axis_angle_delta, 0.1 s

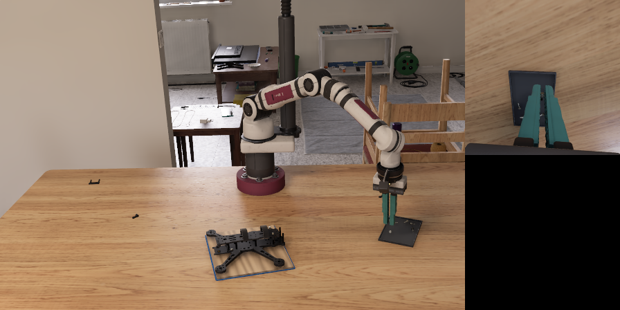R 373 373 69, -7 5 -100, -44 -90 -2, 6. Camera 1703 94 830, -92 -10 -38, -9 99 -6

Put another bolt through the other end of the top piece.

position: 1.9 -3.4 0.5; rotation: 0.10 0.33 -0.94 20.1; gripper: 0.0
